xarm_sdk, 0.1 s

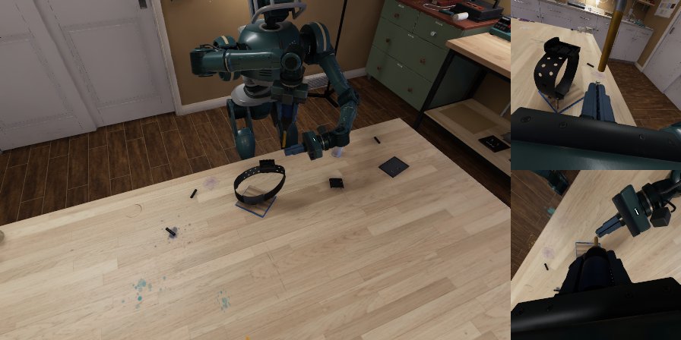R 492 -138 1092, -1 0 -100, 58 82 -1, 38. L 496 -123 926, -21 -95 -22, -98 21 0, 2. Base. Camera 1221 -545 1691, -64 26 -72, 37 93 0
right.set_servo_cartesian([491.9, -138.3, 1092.3, -179.5, -0.7, 144.7])
right.set_gripper_position(291)
left.set_servo_cartesian([496.1, -123.3, 926.0, 178.9, -77.1, -101.2])
left.set_gripper_position(14)
base.move(0.0, 0.0, 0.0)

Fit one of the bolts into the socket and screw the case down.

right.set_servo_cartesian([491.7, -138.3, 1093.5, -179.5, -0.6, 144.7])
right.set_gripper_position(214)
left.set_servo_cartesian([494.1, -129.6, 930.2, 179.8, -77.1, -102.2])
left.set_gripper_position(26)
base.move(0.0, 0.2, 0.0)
